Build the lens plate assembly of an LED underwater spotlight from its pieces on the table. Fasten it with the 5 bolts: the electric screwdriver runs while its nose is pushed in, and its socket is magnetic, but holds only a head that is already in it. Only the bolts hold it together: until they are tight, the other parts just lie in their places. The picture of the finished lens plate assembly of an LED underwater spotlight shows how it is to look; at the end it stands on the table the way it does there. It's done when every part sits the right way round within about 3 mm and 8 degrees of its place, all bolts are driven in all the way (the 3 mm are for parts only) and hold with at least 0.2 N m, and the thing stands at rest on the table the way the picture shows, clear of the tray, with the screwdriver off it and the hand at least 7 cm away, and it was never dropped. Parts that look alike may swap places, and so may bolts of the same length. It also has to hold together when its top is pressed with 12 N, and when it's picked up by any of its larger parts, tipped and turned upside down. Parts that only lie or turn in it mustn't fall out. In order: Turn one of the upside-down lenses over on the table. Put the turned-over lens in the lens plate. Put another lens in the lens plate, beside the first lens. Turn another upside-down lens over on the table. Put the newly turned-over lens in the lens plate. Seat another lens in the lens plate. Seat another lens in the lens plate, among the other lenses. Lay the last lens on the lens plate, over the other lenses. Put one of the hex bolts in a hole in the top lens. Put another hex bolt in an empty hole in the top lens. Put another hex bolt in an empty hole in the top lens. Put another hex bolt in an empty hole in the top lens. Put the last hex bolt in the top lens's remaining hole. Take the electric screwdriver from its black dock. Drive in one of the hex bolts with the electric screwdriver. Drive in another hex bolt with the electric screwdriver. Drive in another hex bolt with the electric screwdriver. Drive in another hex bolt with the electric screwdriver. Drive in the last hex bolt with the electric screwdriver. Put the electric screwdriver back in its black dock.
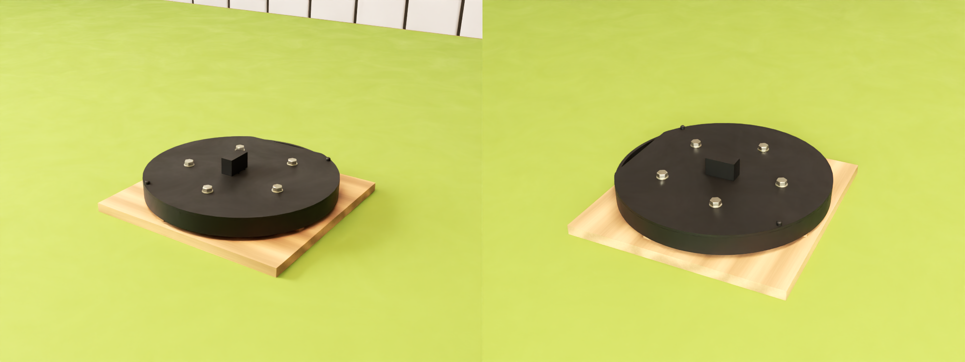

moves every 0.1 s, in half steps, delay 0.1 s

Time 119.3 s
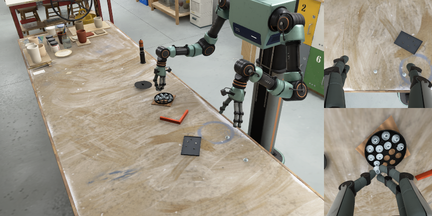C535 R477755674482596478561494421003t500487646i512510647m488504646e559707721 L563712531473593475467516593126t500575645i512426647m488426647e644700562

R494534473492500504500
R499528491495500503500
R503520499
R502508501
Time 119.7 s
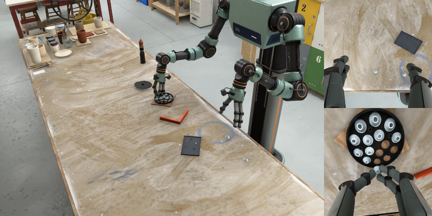C535 R475761666479594473561491421003t500487646i512510647m488504646e559708715 L563712531473593475467516593126t500575645i512426647m488426647e645700562

hold
hold
hold
hold
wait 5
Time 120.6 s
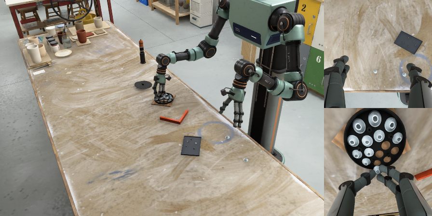C535 R475763666479594473561491421003t500487646i512510647m488504646e560708715 L563712531473593475467516593126t500575645i512426647m488426647e645700562

hold
hold
hold
R502498501
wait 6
Ri500496498
hold
hold
hold
hold
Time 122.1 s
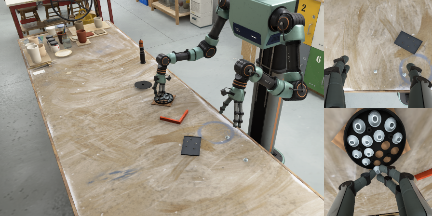C535 R475763666479594473561491421003t500487646i512510647m488504646e560708715 L563712531473593475467516593126t500575645i512426647m488426647e645700562

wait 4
R502502501
R504506501
R506512502
R506514502
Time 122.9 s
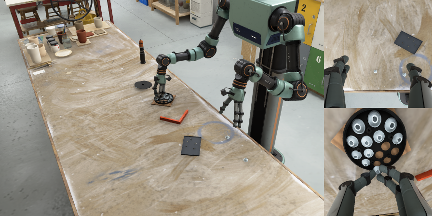C535 R476764666479594473561491421003t500487646i512510647m488504646e560708715 L563712531473593475467516593126t500575645i512426647m488426647e645700562

R504512501
R503508503
R501506503
hold
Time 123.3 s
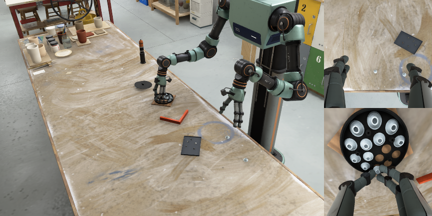C535 R476766666479594473561491421003t500487646i512510647m488504646e561708715 L563712531473593475467516593126t500575645i512426647m488426647e645700562

hold
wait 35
R501500503
R501500504
R501502504
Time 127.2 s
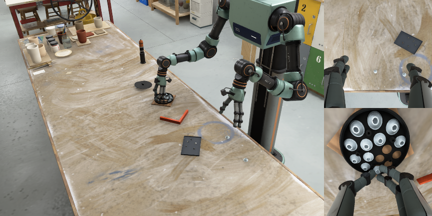C535 R476767666479594473561491421003t500487646i512510647m488504646e561708715 L563712531473593475467516593126t500575645i512426647m488426647e645700562

R501502503
R502502501i500496499
R502502501
hold
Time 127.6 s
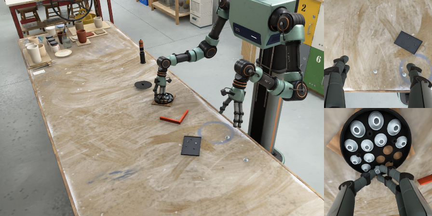C535 R476768666479594473561491421003t500487646i512510647m488504646e560708715 L563712531473593475467516593126t500575645i512426647m488426647e645700562

R502502501
hold
R499502502
hold
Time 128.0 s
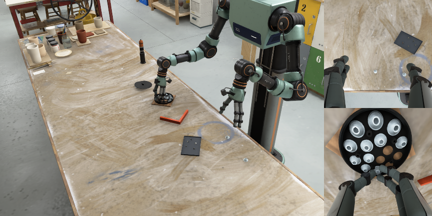C535 R476768666479594473561491421003t500487645i512510647m488504647e561708715 L563712531473593475467516593126t500575645i512426647m488426647e645700562

Ri500497499
R501502503t500501500i500499500m500499500
Rt500499500i500501500m500501500
Rt500497500i500502500m500502500
